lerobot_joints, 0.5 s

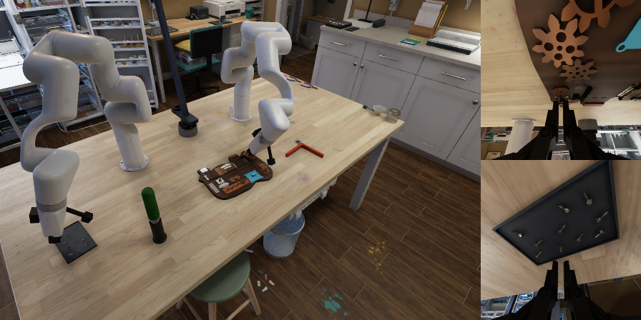R joints -37 11 -17 139 -29 24 -94, 306 -709 54, -12 -27 -96, 92 -39 0, 8. L joints 22 26 6 112 9 73 17, 396 102 58, -54 6 -84, -11 -99 0, 6. Camera 1099 -630 826, -57 53 -63, 66 75 2
{"right_j1.pos": -37.2, "right_j2.pos": 11.4, "right_j3.pos": -16.6, "right_j4.pos": 138.8, "right_j5.pos": -28.9, "right_j6.pos": 24.3, "right_j7.pos": -94.3, "right_grip.pos": 9, "left_j1.pos": 21.9, "left_j2.pos": 26.2, "left_j3.pos": 6.5, "left_j4.pos": 112.0, "left_j5.pos": 9.5, "left_j6.pos": 72.7, "left_j7.pos": 16.9, "left_grip.pos": 7}

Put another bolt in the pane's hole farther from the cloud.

{"right_j1.pos": -37.2, "right_j2.pos": 11.4, "right_j3.pos": -16.6, "right_j4.pos": 138.8, "right_j5.pos": -28.9, "right_j6.pos": 24.3, "right_j7.pos": -94.3, "right_grip.pos": 10, "left_j1.pos": 21.9, "left_j2.pos": 27.1, "left_j3.pos": 6.4, "left_j4.pos": 111.8, "left_j5.pos": 9.4, "left_j6.pos": 72.1, "left_j7.pos": 16.8, "left_grip.pos": 0}
